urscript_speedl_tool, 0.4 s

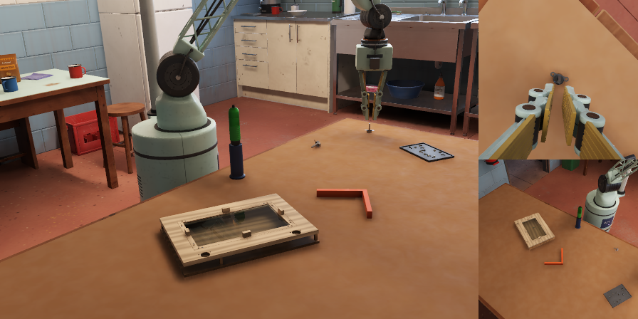R 450 496 1748, -1 100 0, 99 1 -17, 14. Base. Camera 574, -2 35 94, 100 5 0

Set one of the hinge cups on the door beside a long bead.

speedl(in_tool([0.014, -0.006, 0.044, 0.00, -0.01, 0.47]), a=5)
rq_move(235)
set_base([0.000, 0.000, 0.000])
